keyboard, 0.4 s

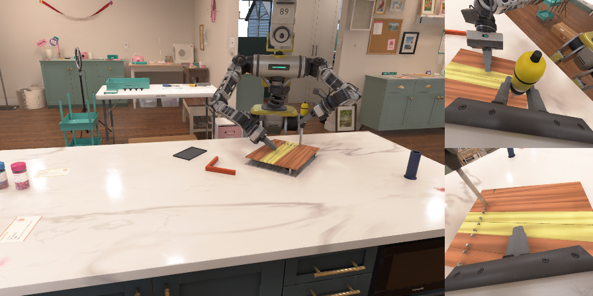R 253 505 1416, 78 58 -25, -30 0 -95, 0. L 384 385 1463, -66 63 41, 53 1 85, 31. Base. Camera 559, 1 34 94, 100 -2 0

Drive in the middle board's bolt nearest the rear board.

L> f2 x10
